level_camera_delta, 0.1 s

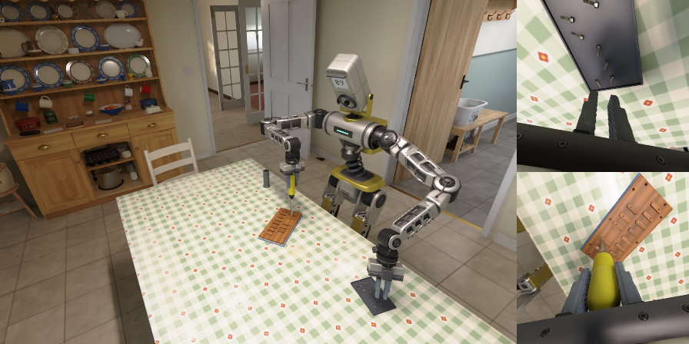R 133 705 1180, 0 100 0, -91 0 -41, 32. L 396 874 674, -12 94 -33, 97 4 -24, 16. Base. Camera 936, -2 47 88, 100 5 0

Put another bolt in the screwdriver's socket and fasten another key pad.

R500499500500500500468 L503518492497501497500 B500500500
